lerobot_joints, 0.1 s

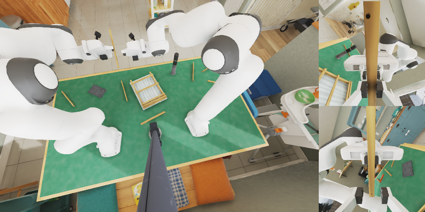R joints 29 5 5 128 114 66 -78, 494 92 374, 0 100 0, 50 0 -87, 30. L joints -43 -4 41 136 90 94 -73, 524 161 392, -1 -100 1, -50 1 87, 14. Camera -105 -11 887, 35 -7 -93, -21 -98 0
{"right_j1.pos": 28.6, "right_j2.pos": 5.3, "right_j3.pos": 4.7, "right_j4.pos": 127.6, "right_j5.pos": 113.8, "right_j6.pos": 66.2, "right_j7.pos": -78.0, "right_grip.pos": 38, "left_j1.pos": -43.0, "left_j2.pos": -4.0, "left_j3.pos": 41.0, "left_j4.pos": 136.2, "left_j5.pos": 90.1, "left_j6.pos": 94.1, "left_j7.pos": -73.2, "left_grip.pos": 18}

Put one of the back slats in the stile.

{"right_j1.pos": 29.1, "right_j2.pos": 6.1, "right_j3.pos": 5.2, "right_j4.pos": 126.6, "right_j5.pos": 114.4, "right_j6.pos": 65.3, "right_j7.pos": -78.1, "right_grip.pos": 31, "left_j1.pos": -43.0, "left_j2.pos": -4.0, "left_j3.pos": 41.0, "left_j4.pos": 136.2, "left_j5.pos": 90.1, "left_j6.pos": 94.1, "left_j7.pos": -73.2, "left_grip.pos": 0}
